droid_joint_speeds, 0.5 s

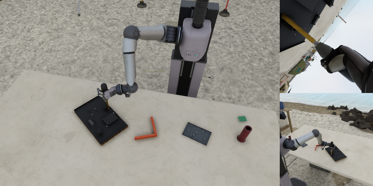R joints 127 42 3 102 39 83 -114, 447 -507 163, -35 -91 -22, 93 -36 0, 0, tips 13 34 101, 17 39 104, 4 35 101, -11 38 102. Torso joints 741. Base. Camera 1222 -87 1125, -64 -14 -76, -21 98 -1

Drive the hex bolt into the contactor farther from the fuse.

[-0.01, 0.00, 0.00, 0.00, 0.00, 0.00, 0.00, 1.00, 0.000, 0.000, 0.000, 0.000, 0.000, 0.000, 0.000, 0.000, 0.000, 0.000, 0.000, 0.000, 0.000, 0.000, 0.000, 0.000]
